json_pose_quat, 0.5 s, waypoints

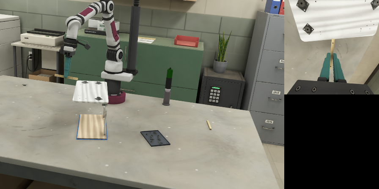R 412 -123 247, 15 -6 -99, 98 16 14, 8. Camera 1778 473 669, -94 -15 -32, -19 98 9
{"arm": {"position": [0.412, -0.123, 0.247], "rotation": [0.079, 0.646, 0.759, 0.025], "gripper": 0.008}}

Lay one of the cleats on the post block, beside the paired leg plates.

{"arm": {"position": [0.356, -0.028, 0.234], "rotation": [0.011, 0.595, 0.804, 0.003], "gripper": 0.006}}
